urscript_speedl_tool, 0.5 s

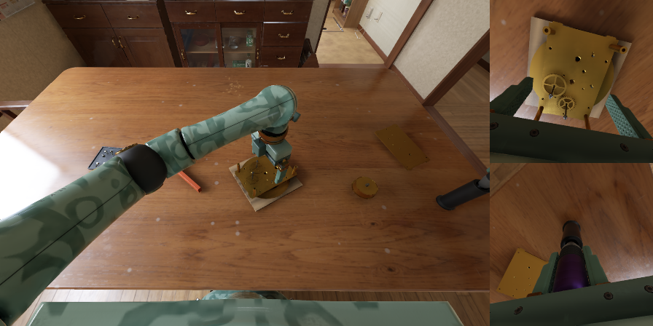R 597 384 228, 0 100 0, -36 0 -93, 34. L 64 457 316, 0 100 0, 50 0 -87, 110. Base. Head 0 55. Camera 533, 0 82 57, 100 0 0

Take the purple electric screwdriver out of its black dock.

speedl(in_tool([-0.002, 0.000, -0.154, 0.00, 0.00, 0.00]), a=5) # right
rq_move(255) # right
speedl(in_tool([0.000, 0.000, 0.000, 0.00, 0.00, 0.00]), a=5) # left
rq_move(0) # left
set_base([0.000, 0.000, 0.000])
set_head([0.00, 0.00])
